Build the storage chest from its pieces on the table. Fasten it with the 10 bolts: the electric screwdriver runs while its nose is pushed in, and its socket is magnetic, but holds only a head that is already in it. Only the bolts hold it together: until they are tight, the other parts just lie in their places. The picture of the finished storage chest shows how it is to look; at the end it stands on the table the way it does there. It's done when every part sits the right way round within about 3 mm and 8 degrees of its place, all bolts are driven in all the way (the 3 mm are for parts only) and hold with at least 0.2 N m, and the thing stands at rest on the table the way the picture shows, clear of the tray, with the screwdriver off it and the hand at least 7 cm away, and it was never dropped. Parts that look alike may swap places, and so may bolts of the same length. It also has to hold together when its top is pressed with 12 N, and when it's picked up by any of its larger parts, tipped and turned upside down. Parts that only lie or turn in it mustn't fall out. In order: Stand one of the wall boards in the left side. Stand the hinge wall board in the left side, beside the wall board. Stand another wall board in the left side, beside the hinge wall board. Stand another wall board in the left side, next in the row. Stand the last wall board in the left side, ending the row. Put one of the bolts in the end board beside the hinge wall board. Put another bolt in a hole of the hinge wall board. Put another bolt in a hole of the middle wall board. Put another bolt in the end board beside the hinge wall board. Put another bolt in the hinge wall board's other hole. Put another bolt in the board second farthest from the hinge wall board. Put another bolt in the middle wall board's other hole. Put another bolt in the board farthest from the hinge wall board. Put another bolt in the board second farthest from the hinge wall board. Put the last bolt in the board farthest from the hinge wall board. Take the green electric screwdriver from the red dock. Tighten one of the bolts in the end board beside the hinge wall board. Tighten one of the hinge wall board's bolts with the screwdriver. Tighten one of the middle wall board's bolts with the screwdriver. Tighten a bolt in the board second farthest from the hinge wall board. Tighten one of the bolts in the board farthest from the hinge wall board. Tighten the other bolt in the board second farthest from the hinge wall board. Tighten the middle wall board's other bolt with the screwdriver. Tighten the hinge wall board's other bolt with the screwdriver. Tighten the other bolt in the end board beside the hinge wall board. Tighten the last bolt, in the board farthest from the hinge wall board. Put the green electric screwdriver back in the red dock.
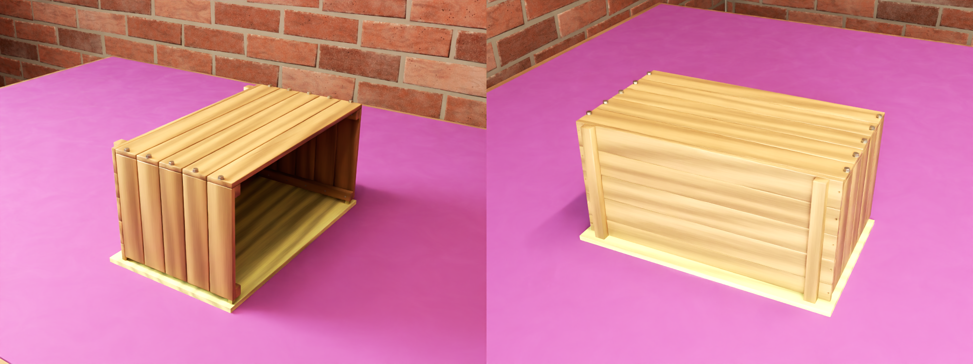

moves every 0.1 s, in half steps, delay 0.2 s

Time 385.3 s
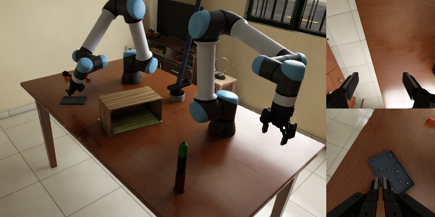C529 R371697629459584535540482590006 L613657475500600501450499586084

R565460435495470453500
R564458438495470453500
R565458439495470453500
R566458437495470453500
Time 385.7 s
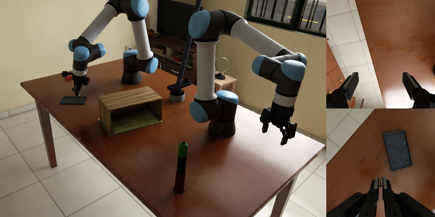C529 R385688615483595525511476597006 L613657475500600501450499586084

R566460437496470452500
R565460439496470452500
R564460442496470452500
R562460443495470453500
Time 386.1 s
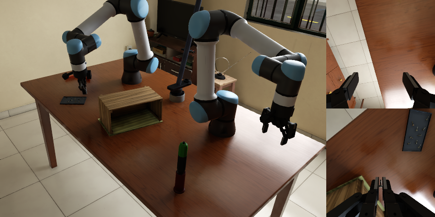C529 R398680604507597522485480597006 L613657475500600501450499586084

R557464446495474457500
R550470454498478462500
R538486465500482470500
R526506477498488480500
